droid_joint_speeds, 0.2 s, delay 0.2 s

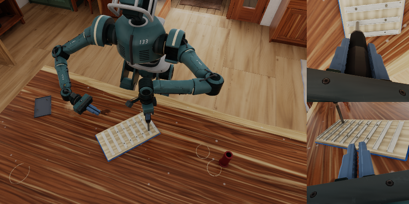R joints 33 58 -55 103 -35 41 -93, 431 -109 83, 17 97 -18, 99 -17 1, 5. L joints 94 47 -85 114 -84 96 7, 411 177 168, 1 1 -100, -86 -51 -1, 28. Torso joints 308. Base. Camera 978 407 1072, -57 -20 -80, -32 95 -1

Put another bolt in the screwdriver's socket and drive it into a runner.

[0.24, 0.38, -0.18, 0.00, 0.02, 0.17, 0.85, 0.92, -0.01, 0.01, 0.00, -0.01, -0.01, 0.00, -0.02, 1.00, 0.000, 0.000, 0.000, 0.00]
